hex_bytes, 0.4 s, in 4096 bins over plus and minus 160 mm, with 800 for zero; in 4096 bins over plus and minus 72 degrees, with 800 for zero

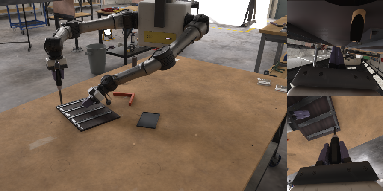R -441 514 1295, -1 100 1, -87 0 -50, 27. L -303 665 1274, -73 60 -33, 41 0 -91, 0. Base. Camera 705, 1 43 90, 100 -2 0

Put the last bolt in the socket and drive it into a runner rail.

7CA816871800800800FF5800800800800800800FFF800800800
